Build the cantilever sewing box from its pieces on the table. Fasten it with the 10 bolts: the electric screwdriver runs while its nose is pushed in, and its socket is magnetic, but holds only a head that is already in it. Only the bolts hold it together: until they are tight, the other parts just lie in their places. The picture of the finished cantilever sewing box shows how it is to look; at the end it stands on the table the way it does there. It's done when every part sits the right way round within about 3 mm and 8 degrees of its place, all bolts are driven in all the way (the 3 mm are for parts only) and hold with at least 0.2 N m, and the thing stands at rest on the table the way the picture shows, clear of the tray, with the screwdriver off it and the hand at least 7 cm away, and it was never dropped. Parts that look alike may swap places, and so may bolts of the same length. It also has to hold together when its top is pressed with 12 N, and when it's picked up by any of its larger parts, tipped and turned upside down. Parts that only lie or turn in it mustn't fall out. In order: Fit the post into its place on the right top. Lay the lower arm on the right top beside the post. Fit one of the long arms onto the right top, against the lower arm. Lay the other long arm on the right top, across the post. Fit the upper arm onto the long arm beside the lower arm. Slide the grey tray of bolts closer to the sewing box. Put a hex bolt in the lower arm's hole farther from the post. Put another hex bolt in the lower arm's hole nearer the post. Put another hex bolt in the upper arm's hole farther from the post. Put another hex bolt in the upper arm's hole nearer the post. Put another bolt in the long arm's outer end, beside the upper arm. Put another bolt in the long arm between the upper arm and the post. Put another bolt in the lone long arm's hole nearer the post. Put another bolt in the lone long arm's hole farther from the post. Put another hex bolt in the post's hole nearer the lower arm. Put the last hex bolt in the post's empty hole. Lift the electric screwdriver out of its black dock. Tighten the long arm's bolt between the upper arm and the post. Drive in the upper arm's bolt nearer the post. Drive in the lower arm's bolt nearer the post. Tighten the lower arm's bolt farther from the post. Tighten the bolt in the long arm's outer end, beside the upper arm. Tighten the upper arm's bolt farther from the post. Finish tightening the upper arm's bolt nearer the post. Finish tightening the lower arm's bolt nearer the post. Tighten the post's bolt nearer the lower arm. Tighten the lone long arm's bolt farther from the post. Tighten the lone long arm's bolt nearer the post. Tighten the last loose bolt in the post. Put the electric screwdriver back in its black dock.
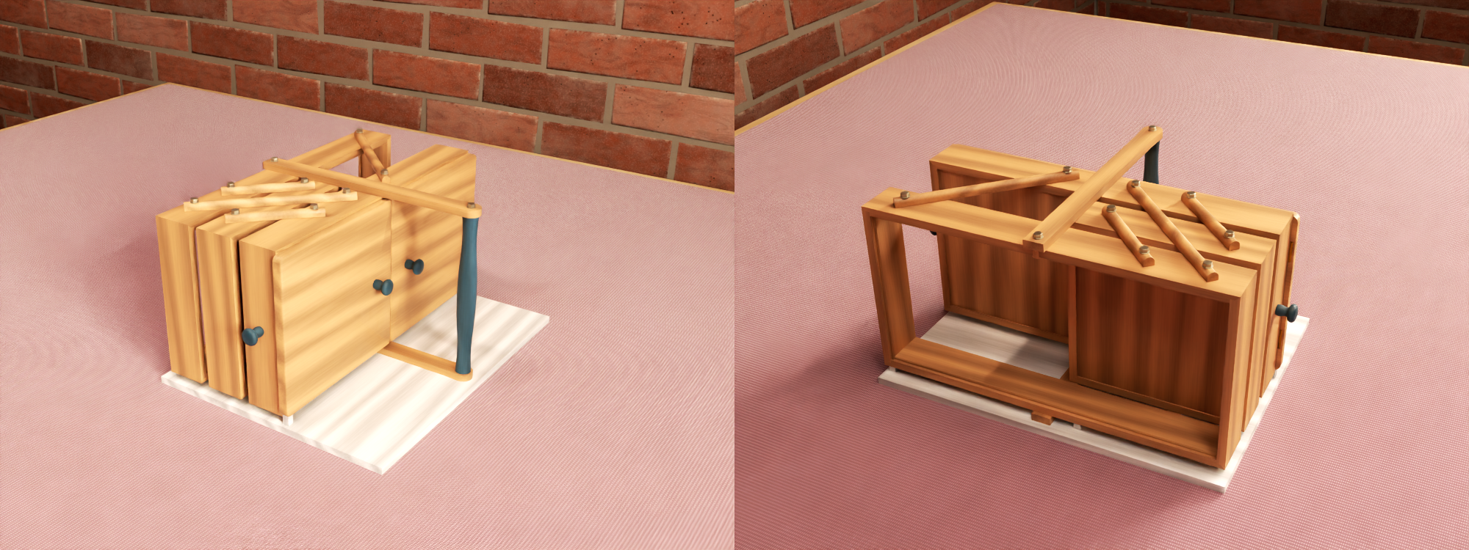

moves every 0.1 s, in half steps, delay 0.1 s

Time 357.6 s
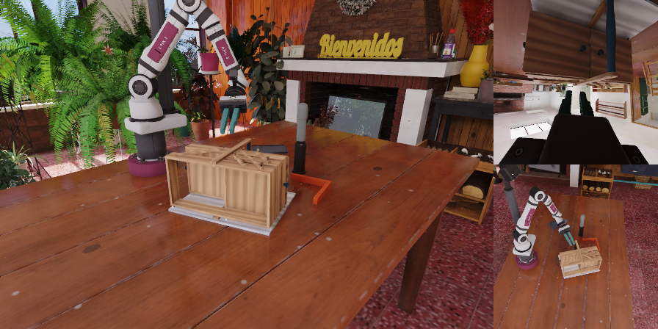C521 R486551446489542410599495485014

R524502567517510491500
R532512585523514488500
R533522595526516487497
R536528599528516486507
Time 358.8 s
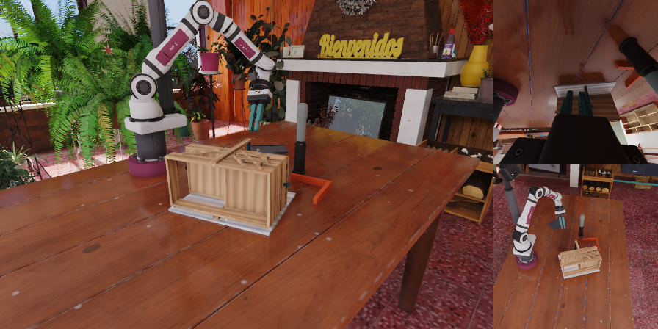C521 R506565502482582446586486451011

R540534599528516486500
R540534599528514486500
R540536599529514485500
R539536601528516484500
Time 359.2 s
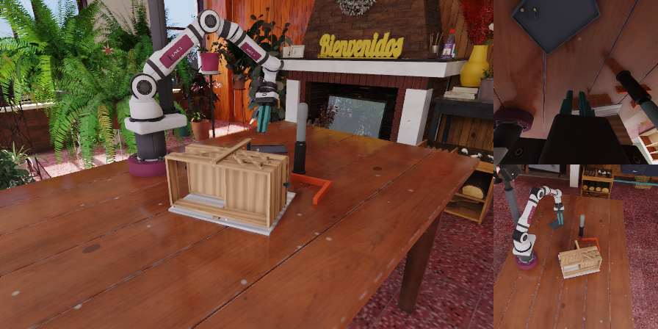C521 R514572522485592464579489440011

R539536601527516485500
R539538601528516486500
R540540599529516485500
R540540599528516484500
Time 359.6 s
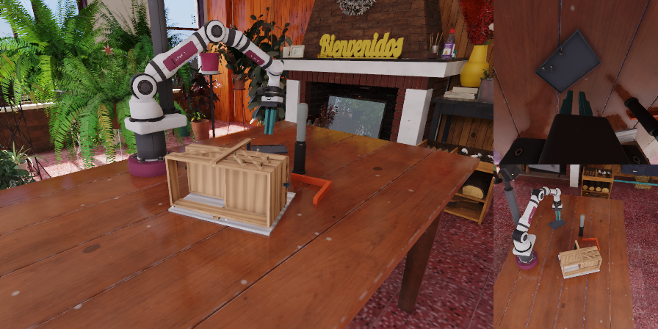C521 R522579543491598482571494429011

R536540590524514486500
R532542573522510490500
R523534552517508491500
R512518528
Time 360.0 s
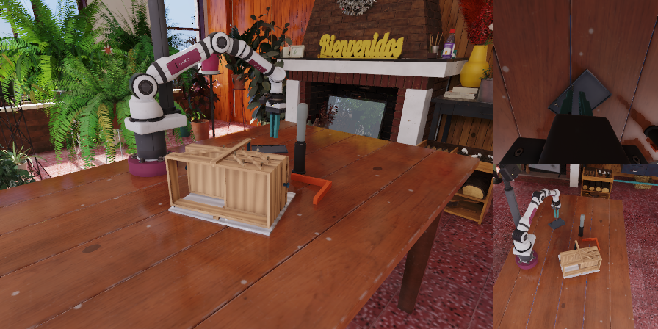C521 R529588560498600497564499423011

hold
hold
hold
hold
